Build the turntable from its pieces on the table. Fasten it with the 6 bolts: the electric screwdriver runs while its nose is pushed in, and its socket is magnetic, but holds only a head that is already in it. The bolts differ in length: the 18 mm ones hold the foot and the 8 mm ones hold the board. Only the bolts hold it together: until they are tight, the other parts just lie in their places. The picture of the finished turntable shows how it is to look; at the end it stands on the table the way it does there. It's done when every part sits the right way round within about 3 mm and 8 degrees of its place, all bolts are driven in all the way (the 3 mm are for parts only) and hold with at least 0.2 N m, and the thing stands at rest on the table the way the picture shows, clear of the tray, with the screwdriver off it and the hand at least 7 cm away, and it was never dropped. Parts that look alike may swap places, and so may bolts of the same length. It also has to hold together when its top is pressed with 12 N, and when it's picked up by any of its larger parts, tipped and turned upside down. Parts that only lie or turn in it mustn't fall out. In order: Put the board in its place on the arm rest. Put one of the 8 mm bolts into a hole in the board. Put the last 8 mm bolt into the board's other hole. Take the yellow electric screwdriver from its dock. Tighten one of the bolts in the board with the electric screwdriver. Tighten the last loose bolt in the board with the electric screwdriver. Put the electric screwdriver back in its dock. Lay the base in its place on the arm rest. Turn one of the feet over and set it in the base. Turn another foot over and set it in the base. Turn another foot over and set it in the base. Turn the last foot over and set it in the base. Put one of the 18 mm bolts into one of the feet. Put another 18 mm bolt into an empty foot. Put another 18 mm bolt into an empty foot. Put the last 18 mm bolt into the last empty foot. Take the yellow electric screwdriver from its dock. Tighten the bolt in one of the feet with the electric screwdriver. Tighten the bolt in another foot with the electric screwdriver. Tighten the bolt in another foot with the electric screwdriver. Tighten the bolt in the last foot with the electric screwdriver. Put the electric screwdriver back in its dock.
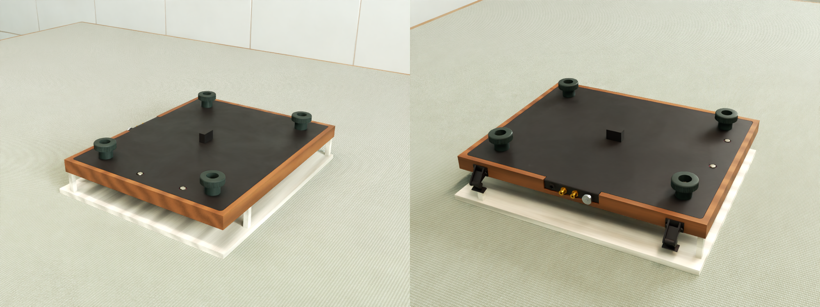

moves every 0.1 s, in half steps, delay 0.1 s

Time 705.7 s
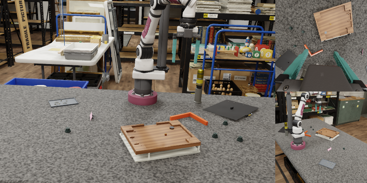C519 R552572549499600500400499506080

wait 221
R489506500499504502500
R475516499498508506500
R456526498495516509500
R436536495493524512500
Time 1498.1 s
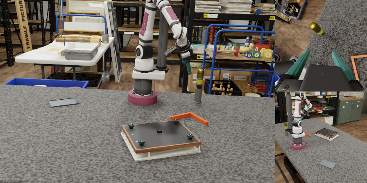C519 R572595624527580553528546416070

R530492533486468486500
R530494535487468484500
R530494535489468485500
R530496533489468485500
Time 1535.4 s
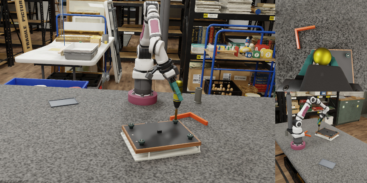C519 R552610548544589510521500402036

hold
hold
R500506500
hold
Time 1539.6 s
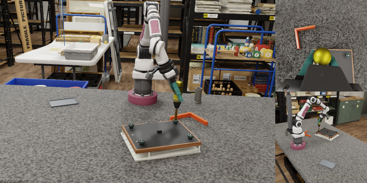C519 R552611548543589510521501402036

R500496500498492499500
R500492500
R500490500498496499500
R500484500
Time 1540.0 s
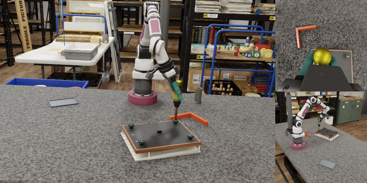C519 R552610548543589511525500403036

R500480500500500500500
R499486502
hold
R500498500
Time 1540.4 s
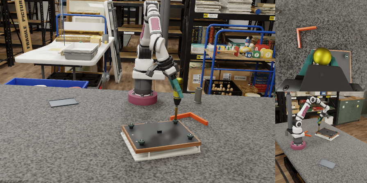C519 R552607548543589511525500403036

hold
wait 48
R502488494500502500500
R506470483500504500500
R513468460499512502500
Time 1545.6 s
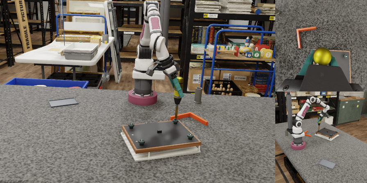C519 R553605547543589511524500403036

R522478431499522502500
R529486417500526500500
R530490415498526499500
R528494421496524499500
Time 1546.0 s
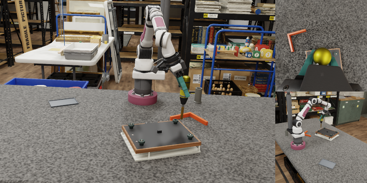C519 R558601533543590505510501400036

R524496432498522499500
R522500436498522499500
R522508431497522497500
R517518444497518497500
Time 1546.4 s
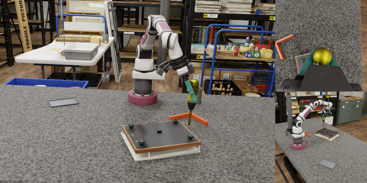C519 R563601517544590498493501400036

R509528469498510499500
R503524486498504499500
hold
hold
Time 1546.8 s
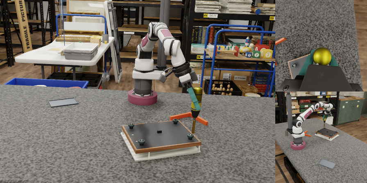C519 R565606511544589494487500401036

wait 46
R497498501
R496500500
R494500500
R494500500
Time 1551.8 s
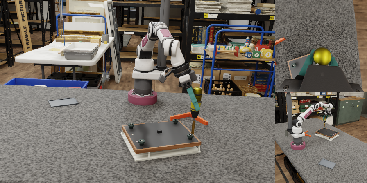C519 R565606511544589494487500401036

hold
R496500499499500502500
hold
R496498500
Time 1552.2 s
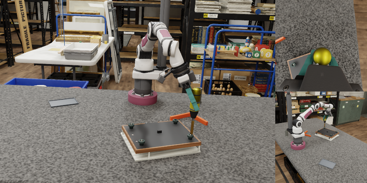C519 R564606511544590494487499401036

hold
hold
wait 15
R500500500
hold
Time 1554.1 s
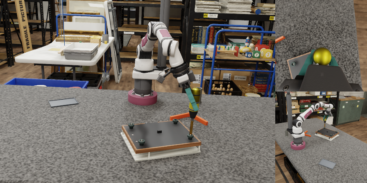C519 R563606511544590494487499401036

R500500500
hold
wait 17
R500500500
R500502500
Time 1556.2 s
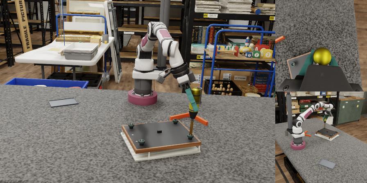C519 R563607511544590494487499401036

R500504500
hold
R500502500
hold
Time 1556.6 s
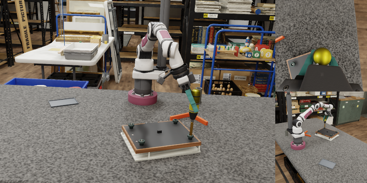C519 R563608511544590494487499401036

hold
hold
hold
hold
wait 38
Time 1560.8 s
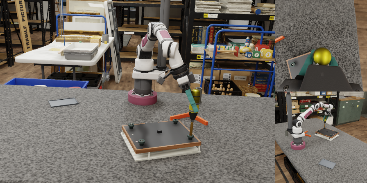C519 R563608511544590494487499401036

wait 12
R499500502
hold
R499502502
R499504502
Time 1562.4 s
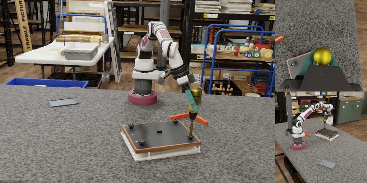C519 R563608511544590493487499401036

R499506502
R500508500
R500508500
hold
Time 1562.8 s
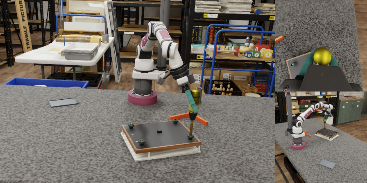C519 R563608511544590493487499401036

hold
hold
hold
hold
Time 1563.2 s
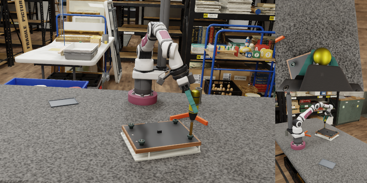C519 R563608511544590494487500401036

hold
hold
hold
hold
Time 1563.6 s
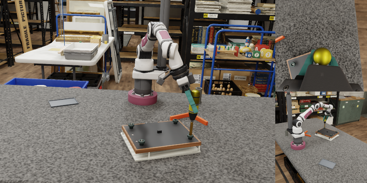C519 R563608511544590494487500401036

hold
hold
hold
hold
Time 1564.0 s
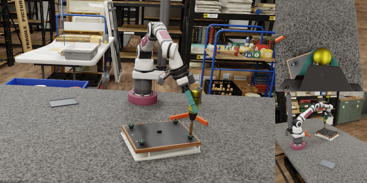C519 R563608511544590494487500401036

hold
hold
hold
hold
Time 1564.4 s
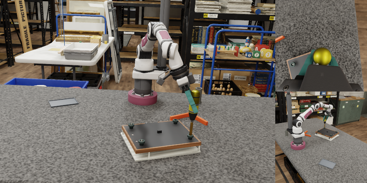C519 R563609511544590494487500401036

hold
R500506500
R500510500
hold
hold
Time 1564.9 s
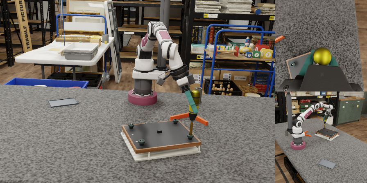C519 R563609511544590494487499401036

hold
hold
hold
hold
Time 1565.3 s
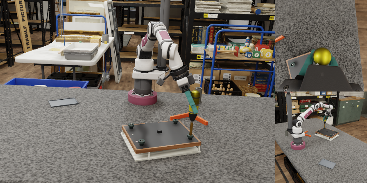C519 R563609511544590494487500401036

hold
hold
hold
hold
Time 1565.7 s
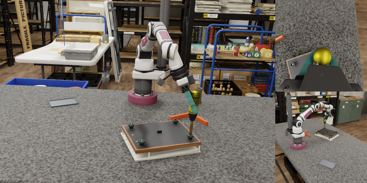C519 R563609511544590494487500401036

hold
hold
hold
hold
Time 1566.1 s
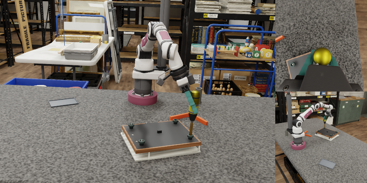C519 R563609511544590494487500401036

hold
hold
R500506500
R500508500
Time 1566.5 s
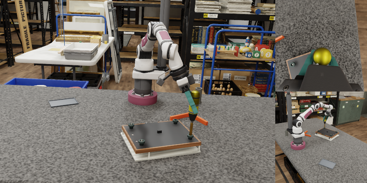C519 R563609511544590494487500401036

R501508498
R501508498
hold
hold
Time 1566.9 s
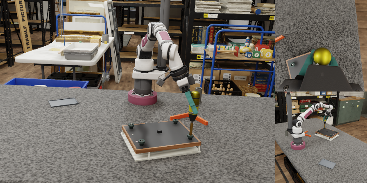C519 R563610511544590494487500401036

hold
hold
R500508500
hold
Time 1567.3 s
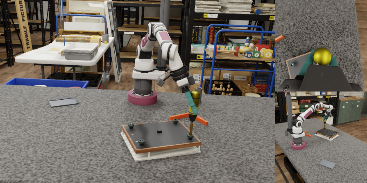C519 R563610511544590494487500401036

hold
hold
hold
hold
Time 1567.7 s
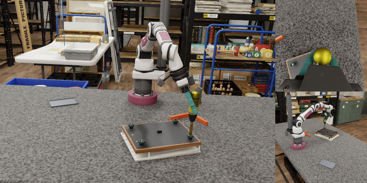C519 R563610511544590494487500401036

hold
R500508500
hold
hold
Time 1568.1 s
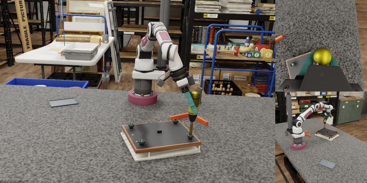C519 R563610511544590494487499401036

hold
hold
R500508500
hold
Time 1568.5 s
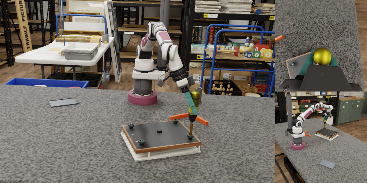C519 R563610511544590494487499401036

hold
hold
hold
hold
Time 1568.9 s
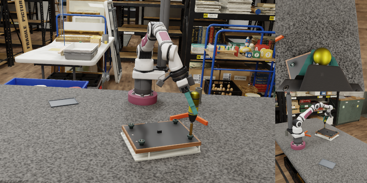C519 R563610511544590493487499401036

hold
hold
R500508500
hold
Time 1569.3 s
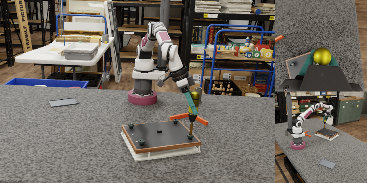C519 R563610511544590494487499401036

R500508500
hold
hold
hold
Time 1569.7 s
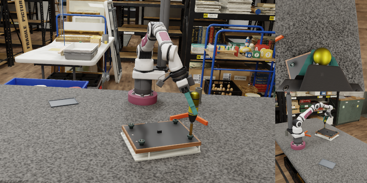C519 R563610511544590493487499401036

R501508498
hold
hold
hold
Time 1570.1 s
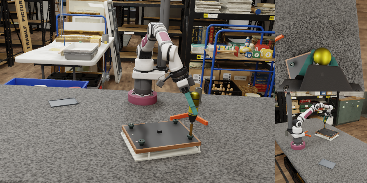C519 R563611511544590494488500401036

hold
hold
R502510501
hold
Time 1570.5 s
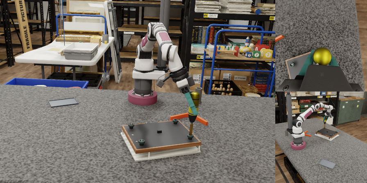C519 R563611511544590494487500401036

hold
hold
hold
hold
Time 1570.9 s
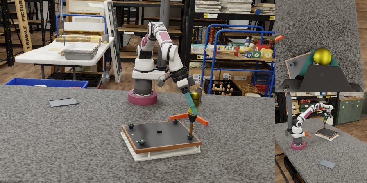C519 R563611511544590493487499401036

hold
hold
hold
hold
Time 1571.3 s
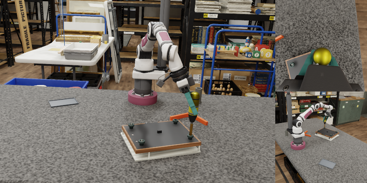C519 R563611511544590493487499401036

hold
hold
hold
hold
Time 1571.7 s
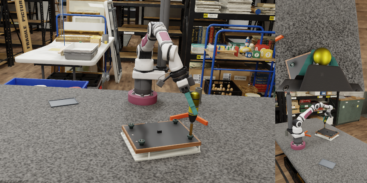C519 R563611511544590493487499401036

hold
hold
hold
hold
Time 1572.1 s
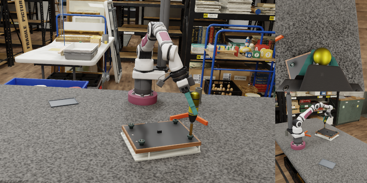C519 R563611511544590493487499401036

hold
hold
R503508499
R502502501500494500500
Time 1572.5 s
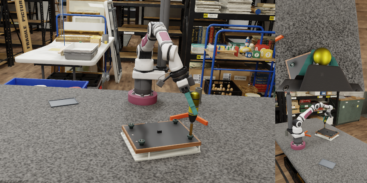C519 R563611511544590493487499401036

R501496503500492500500
R499492502500494500500
R500490500
R500484500
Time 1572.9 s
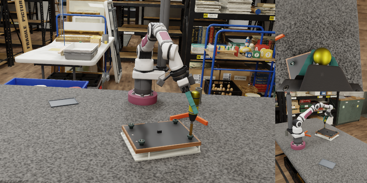C519 R563610512544590495491499400036

R500482500
R500488500
hold
hold
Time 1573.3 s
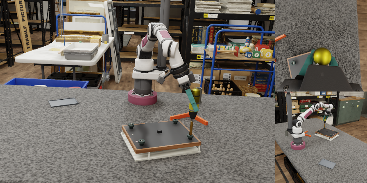C519 R563607512544590495491499400036

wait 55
R500498500
hold
hold
hold
hold
hold
hold
hold
hold
hold
hold
hold
hold
hold
hold
hold
hold
hold
hold
hold
hold
hold
hold
hold
hold
hold
hold
hold
hold
hold
hold
hold
hold
hold
hold
hold
hold
R498494499
R491480495500504500500
R476466489500510500500
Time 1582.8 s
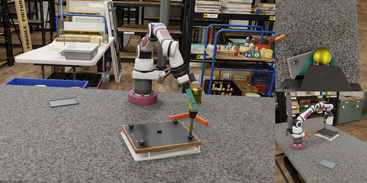C519 R563606511544590495491499400036

R448468478501522503500
R424478469501532503500
R417484466501538503500
R417488466501538503500
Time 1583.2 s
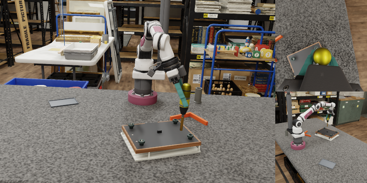C519 R550601506541590488472500404036

R414490467499538502500
R412494467499538502500
R411498468499538502500
R413504471498538499500
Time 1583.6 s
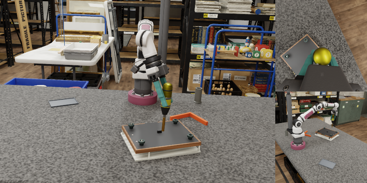C519 R531599498535591477446500416036

R416510472497536497500
R429516477499530497500
R456524486498520499500
R483528494
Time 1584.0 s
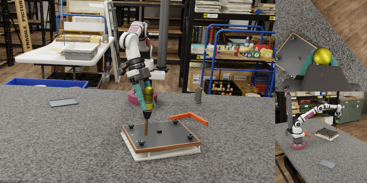C519 R514602492530590468427500431036

R496518499
R500506500500500500500
hold
hold
